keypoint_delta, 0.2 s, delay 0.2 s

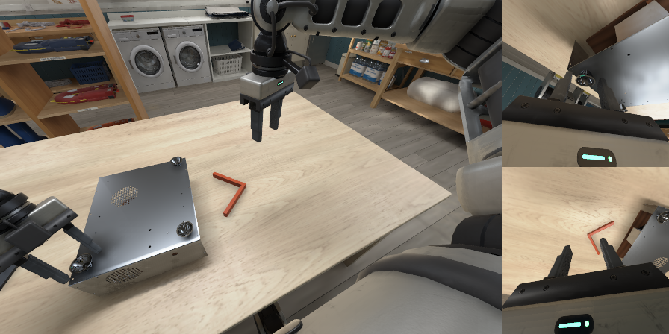R 34 226 346, 0 100 0, -65 0 -76, 52. L -329 370 115, 39 90 -21, 48 0 88, 48. Base. Head -25 45. Camera 500, 0 71 71, 100 0 0

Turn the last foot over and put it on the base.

L500495500498500496502500504 B500500500
